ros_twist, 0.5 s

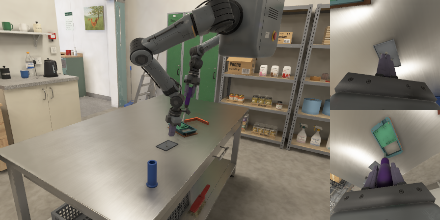R 372 -83 253, 0 29 -96, -57 -79 -24, 34. L 316 153 71, 17 -1 -99, -86 49 -15, 2. Base. Camera -387 1042 561, 62 -73 -29, -76 -65 3

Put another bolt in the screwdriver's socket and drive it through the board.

right_twist: {linear: {x: -0.083, y: 0.049, z: -0.007}, angular: {x: 0.29, y: -0.22, z: 0.59}}
right_gripper: {position: 0.024}
left_twist: {linear: {x: -0.026, y: -0.002, z: 0.002}, angular: {x: -0.41, y: 0.24, z: 0.46}}
left_gripper: {position: 0.000}
cmd_vel: {linear: {x: 0.000, y: 0.000}, angular: {z: 0.000}}
